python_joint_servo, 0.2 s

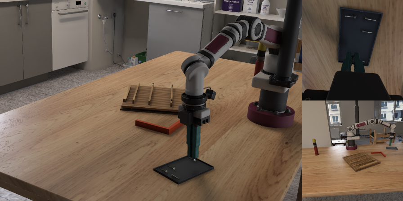R joints -80 68 45 -21 82 -19, 86 538 48, -6 -5 -100, 96 -28 -5, 6. Camera -309 1556 567, 44 -84 -32, -87 -49 6
arm.servo_j([-1.389, 1.187, 0.794, -0.360, 1.440, -0.334])
arm.gripper.move(0.006)

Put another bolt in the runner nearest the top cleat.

arm.servo_j([-1.398, 1.207, 0.752, -0.416, 1.480, -0.061])
arm.gripper.move(0.005)
